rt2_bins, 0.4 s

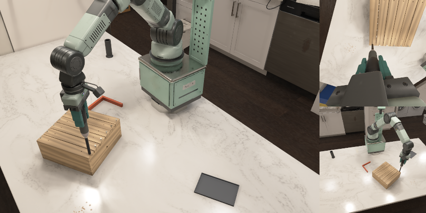R 524 170 276, -1 1 -100, -73 -69 0, 34. Camera 762 914 913, -48 -62 -62, -79 61 0

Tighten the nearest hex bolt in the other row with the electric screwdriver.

0 128 128 128 128 128 128 255
